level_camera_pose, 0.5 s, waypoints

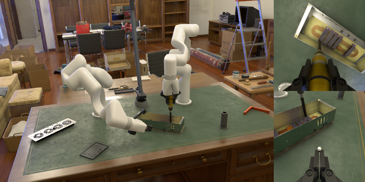R 29 781 1407, 76 48 44, 50 0 -87, 2. L 183 674 1564, 0 100 0, -99 0 -17, 33. Camera 856, -2 36 93, 100 5 0
R507695602576548544550500413002 L546669641500600500401500483033

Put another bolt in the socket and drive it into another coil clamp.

R507695602576548544550500413000 L546668641501600501401501483000
